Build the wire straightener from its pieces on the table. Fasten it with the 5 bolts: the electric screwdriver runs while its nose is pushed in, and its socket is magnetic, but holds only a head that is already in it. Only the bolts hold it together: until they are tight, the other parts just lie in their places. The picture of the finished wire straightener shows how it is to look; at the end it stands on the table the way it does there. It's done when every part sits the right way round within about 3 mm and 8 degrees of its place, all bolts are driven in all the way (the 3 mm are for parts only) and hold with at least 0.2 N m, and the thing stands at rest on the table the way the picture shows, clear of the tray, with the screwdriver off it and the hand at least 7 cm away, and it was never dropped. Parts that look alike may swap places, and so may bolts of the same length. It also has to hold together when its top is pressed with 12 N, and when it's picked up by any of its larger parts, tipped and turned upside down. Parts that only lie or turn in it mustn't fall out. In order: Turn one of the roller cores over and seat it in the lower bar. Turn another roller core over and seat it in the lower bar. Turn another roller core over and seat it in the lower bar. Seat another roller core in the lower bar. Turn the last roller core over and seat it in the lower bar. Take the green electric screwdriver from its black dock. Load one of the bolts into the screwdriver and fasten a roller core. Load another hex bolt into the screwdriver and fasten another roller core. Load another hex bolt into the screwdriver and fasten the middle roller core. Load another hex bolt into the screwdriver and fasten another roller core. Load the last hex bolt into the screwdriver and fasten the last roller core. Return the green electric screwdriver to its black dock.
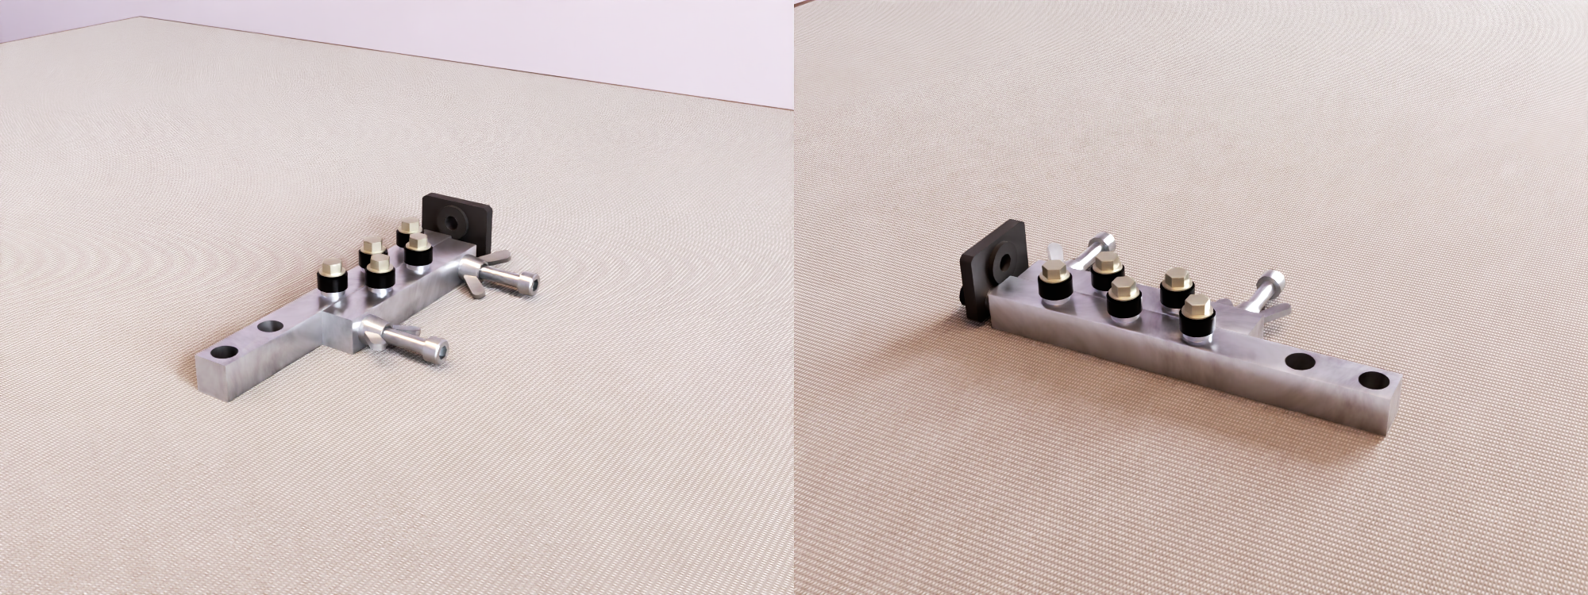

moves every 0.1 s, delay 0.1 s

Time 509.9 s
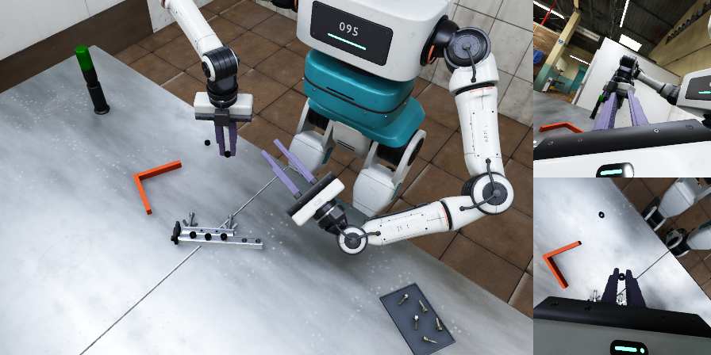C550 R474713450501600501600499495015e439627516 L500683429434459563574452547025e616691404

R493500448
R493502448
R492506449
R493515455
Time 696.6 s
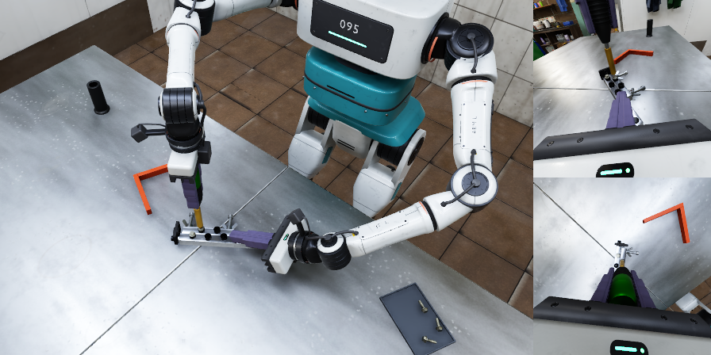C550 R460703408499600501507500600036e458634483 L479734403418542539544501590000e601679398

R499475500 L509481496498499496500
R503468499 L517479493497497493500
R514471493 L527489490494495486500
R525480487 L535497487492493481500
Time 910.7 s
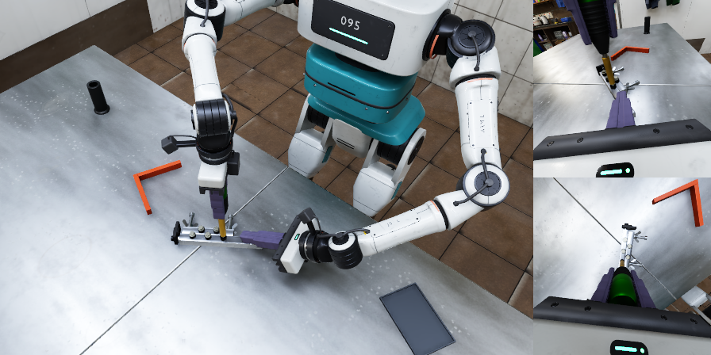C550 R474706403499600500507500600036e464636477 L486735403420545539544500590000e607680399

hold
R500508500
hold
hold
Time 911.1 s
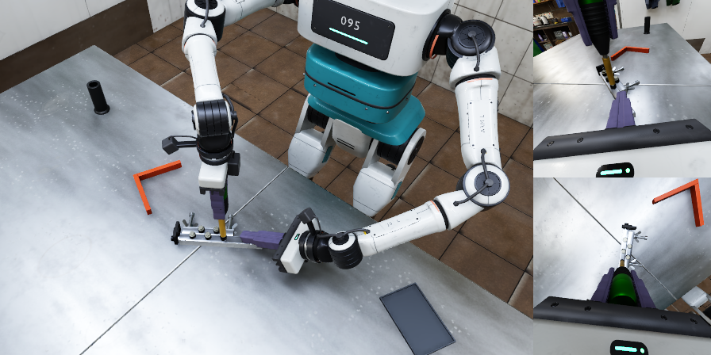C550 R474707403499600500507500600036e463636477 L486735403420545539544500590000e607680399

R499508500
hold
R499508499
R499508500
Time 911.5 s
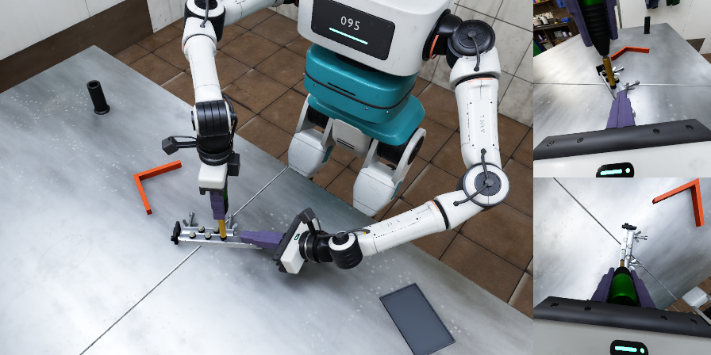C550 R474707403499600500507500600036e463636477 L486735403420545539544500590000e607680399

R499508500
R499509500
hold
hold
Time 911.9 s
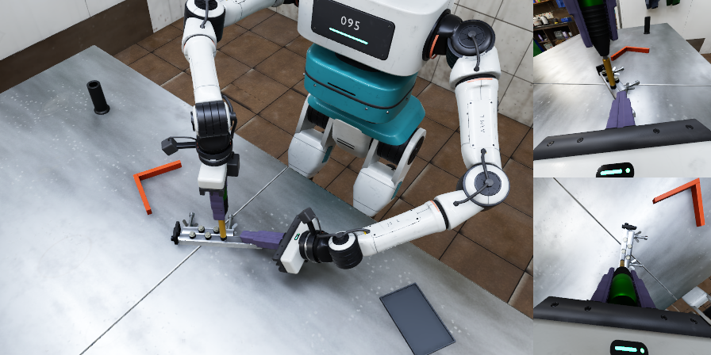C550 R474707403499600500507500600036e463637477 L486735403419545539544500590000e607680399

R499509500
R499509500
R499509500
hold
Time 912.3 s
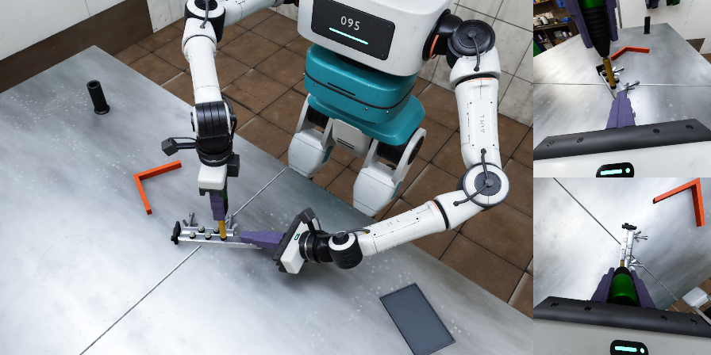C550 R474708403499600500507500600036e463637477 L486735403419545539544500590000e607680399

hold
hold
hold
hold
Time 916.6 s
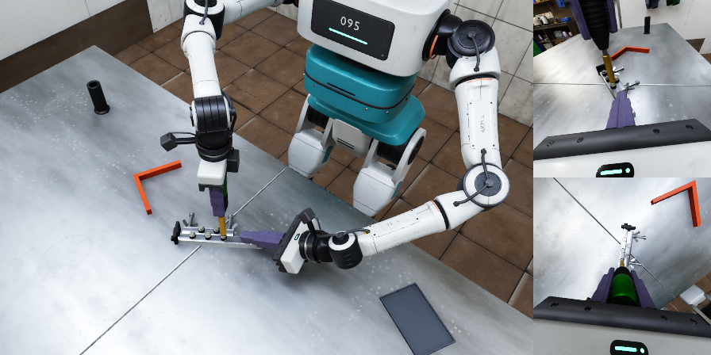C550 R474704403500600500507500600036e463635478 L486735403420545539544500590000e607680399

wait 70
R499498499 L500509501
R499492499 L500501501
R500486499 L500492500499500498540
R501480499 L503480499500500499540
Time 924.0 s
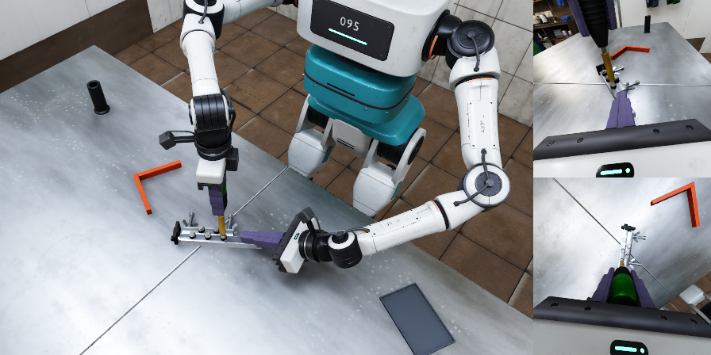C550 R474703403500600500507500600036e463635478 L486734403420546539544500590000e607679399

R501474500 L507472497500500500540
R498470503 L515472494500500500540
R493470507 L521474490500500500524
R484476519500501500500 L526473487
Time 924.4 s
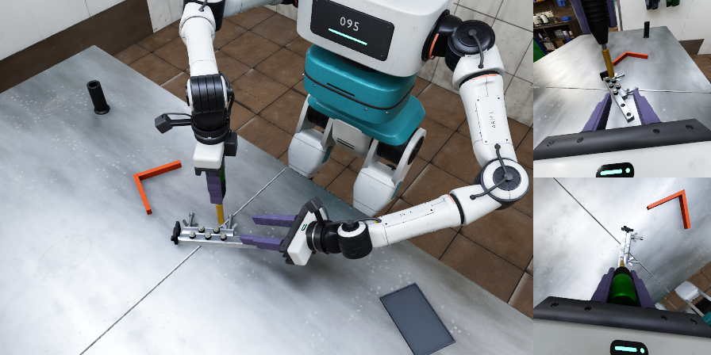C550 R473691404500600500507500600036e464630478 L490723401420546539543500590056e612673396

R475484531500502500500 L529470485
R468491537 L530470485
R467495538500502499500 L529470485
R467498539 L527473487
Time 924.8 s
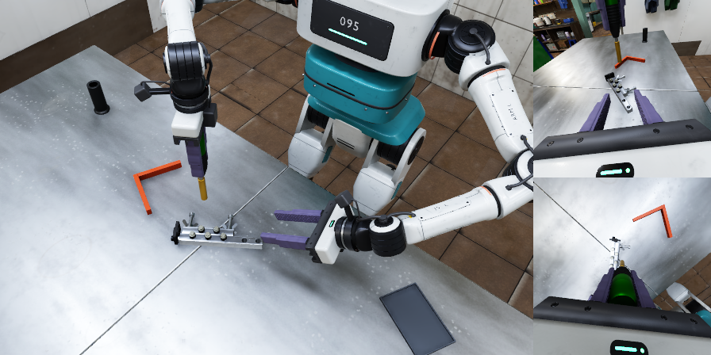C550 R462685417500600499509501600036e453625490 L503710395420546538543500590056e625665395

R466499540501502500500 L523476489500501500500
R466500540501502500500 L516483493
R467500539501502500500e483500538 L509489496e506492500
R467500538501502500500
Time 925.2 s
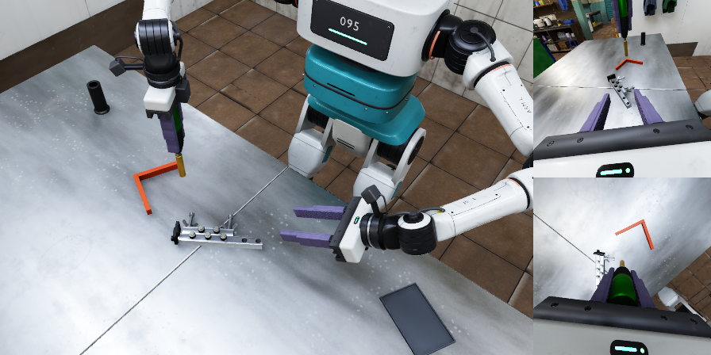C550 R447685434500600499512501599036e441626507 L512701391420546539544500590056e633660397

R468499539501502500500
R467499539500502500500 L500500500
R467499539500502500500
R466499539
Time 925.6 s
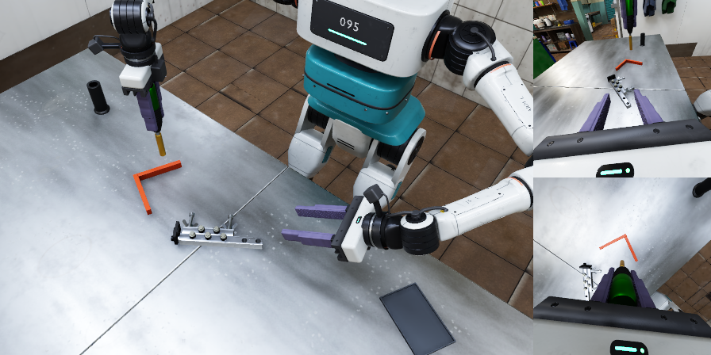C550 R432686451500600499515501599036e435628524 L512700390420546539544500590056e633659396

R466498538501502500500e497502533
R467498538
R468498539500502501500
R467498539500502501500
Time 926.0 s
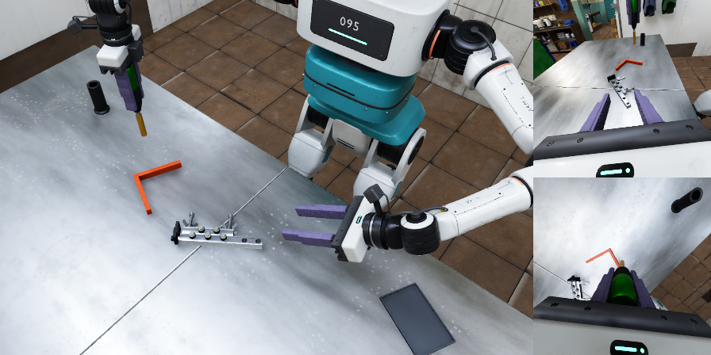C550 R417685468500600500518500598036e433630539 L512700390420546539544500590056e633659396

R467498539500502500500
R466500539501502500500
R466500539501502501500
R466500539500502501500
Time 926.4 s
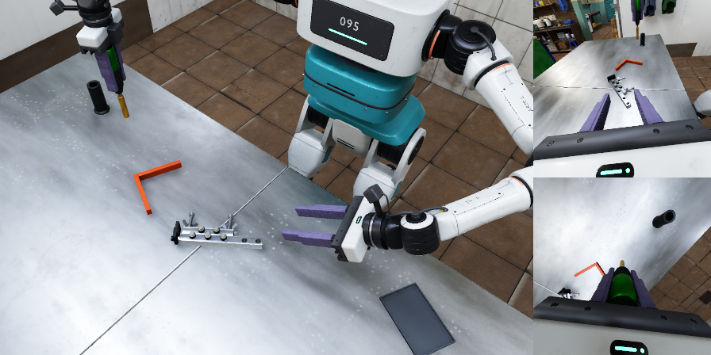C550 R402685486500600500521500598036e434633551 L512700390420546539544500590056e633659396

R467499539500502500500
R467498540501502500500e503500513
R467498540501502501500
R467498539500502501500
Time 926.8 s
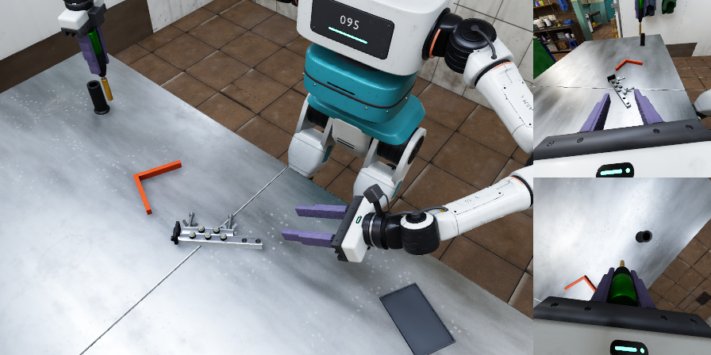C550 R387685503500600500524500597036e435634558 L512700390420546539544500590056e633658396

R468500538
R469501534500501501500
R473504528501501501500
R482507518
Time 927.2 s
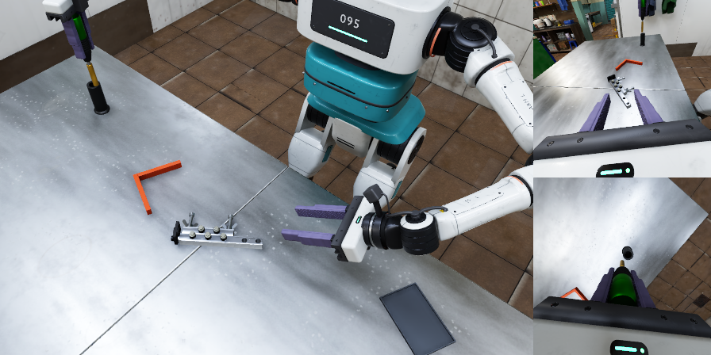C550 R373686519500600499526501597036e435634559 L512700390420546539544500590056e633658396

R491508508
R497505502
hold
hold
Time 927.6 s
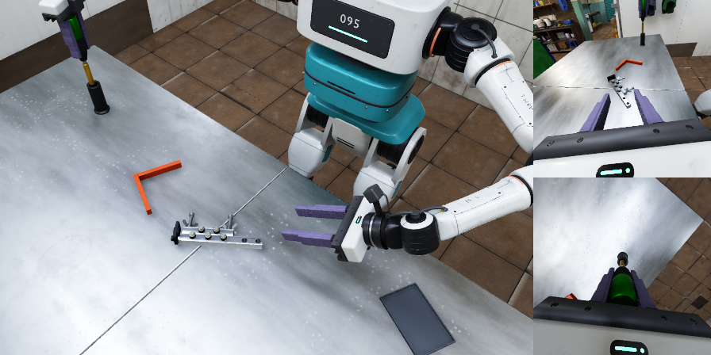C550 R369689523500600500526500597036e435635558 L512700390420546539544500590056e633658396

R500498500
hold
hold
hold
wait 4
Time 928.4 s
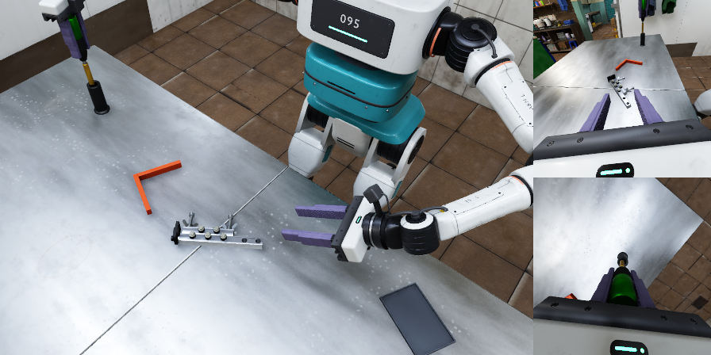C550 R369689523499600500526500597036e435635558 L512700390420546539544500590056e633658396

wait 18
R500500500
R500504501
R500510502
R501518502
R501524501
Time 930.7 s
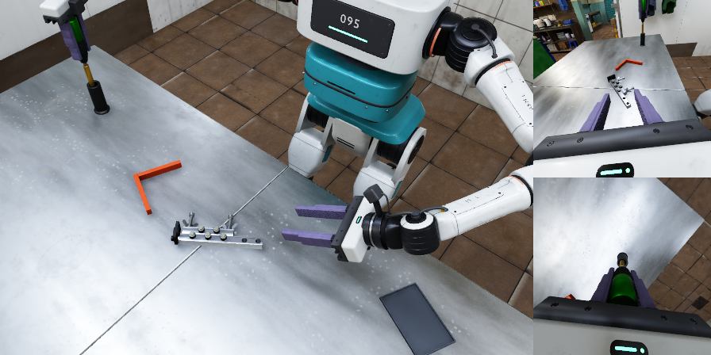C550 R369692523499600500526500597036e435636558 L512700390420546539544500590056e633658396

R500525500
R500524500
R501524500
R501523500
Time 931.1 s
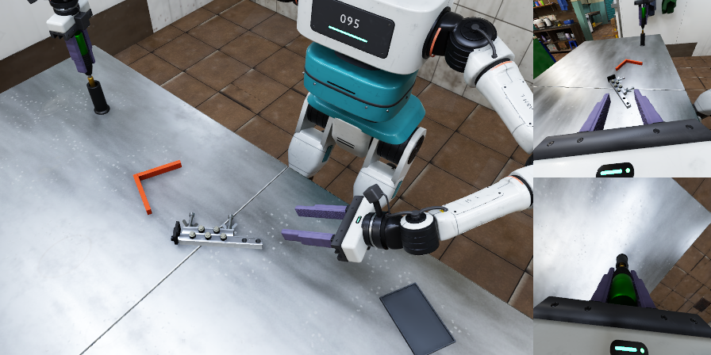C550 R369703524500600500526500597036e435639560 L512700390420546539544500590056e633658396

R500519500
R500513499
R500509499
R500506499
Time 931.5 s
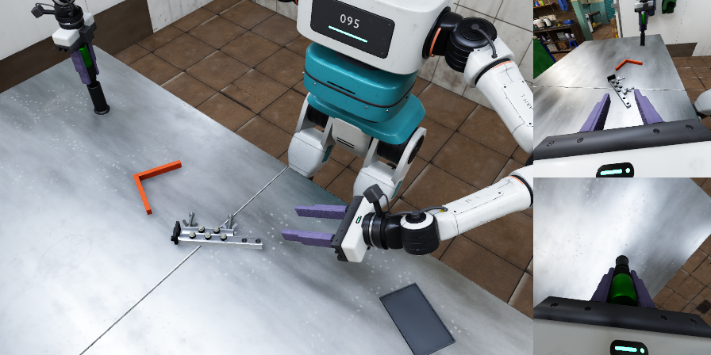C550 R369712524500600500526500597036e435642560 L512700390420546539544500590056e633658396

R499503500
R499503500499500500520
hold
hold
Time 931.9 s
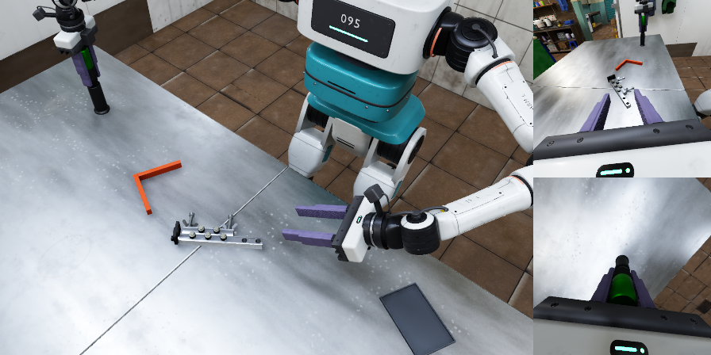C550 R369714523500600500526500597036e435642560 L512700390420546539544500590056e633658396

hold
L500500500
R500499500
hold
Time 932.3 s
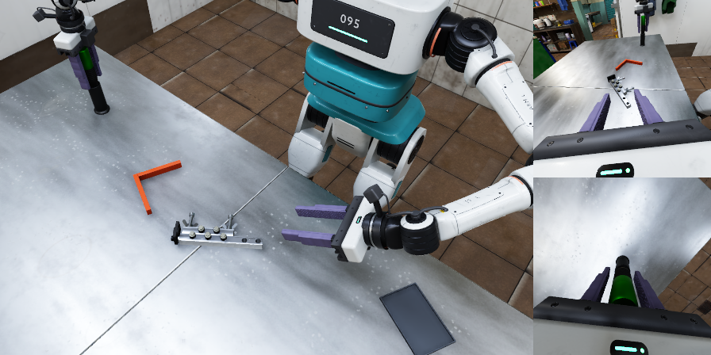C550 R369714523500600499526501597056e435642560 L512700390420546539544500590056e633658396

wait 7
R500499500
R500494500
R500486500
R500475500
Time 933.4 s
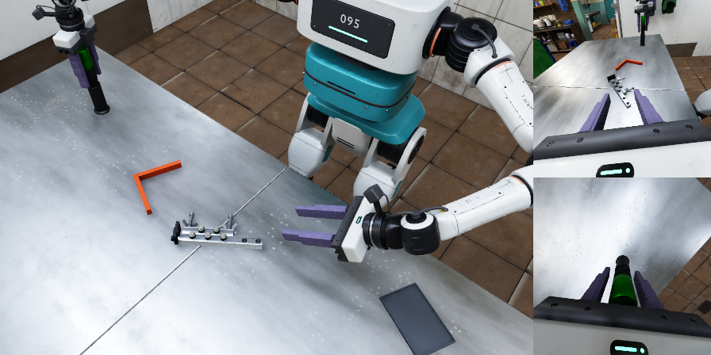C550 R369713523500600499526501597056e435642560 L512700390420546539544500590056e633658396

R500464500
R500457500
R500454500501500500500
R500457501
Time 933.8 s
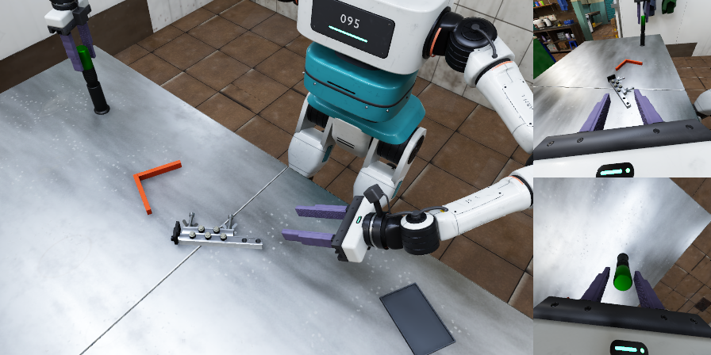C550 R369696523500600499526501597056e435639560 L512700390420546539544500590056e633658396

R500463500
R500474501
R500485500
R500494500
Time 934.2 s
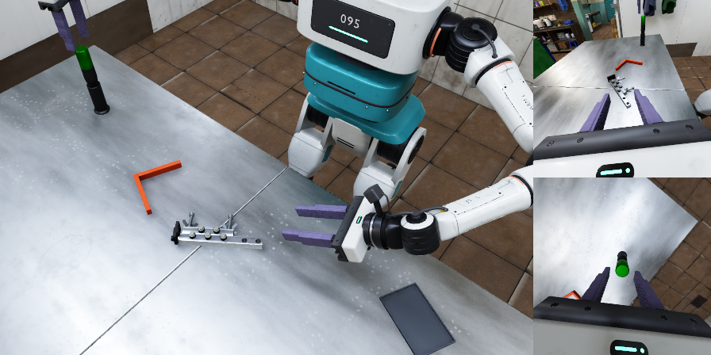C550 R369682524500600500526500597056e434633556 L512700390420546539544500590056e633658396

hold
hold
hold
hold
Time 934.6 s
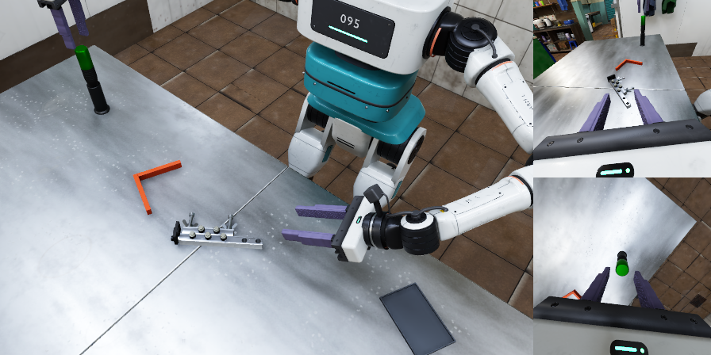C550 R369681524500600500526500597056e434633556 L512700390420546539544500590056e633658396

hold
hold
hold
hold
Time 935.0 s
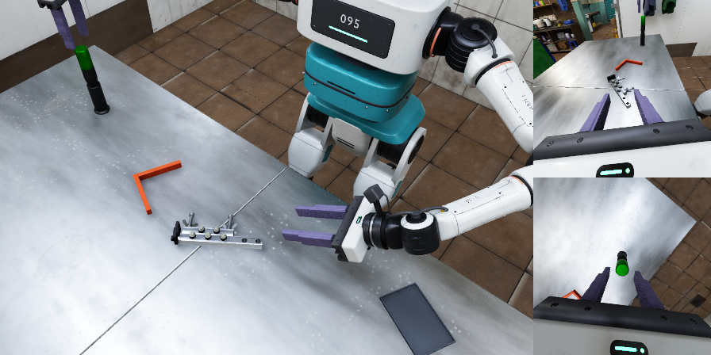C550 R369681524500600500526500597056e434633556 L512700390420546539544500590056e633658396

done
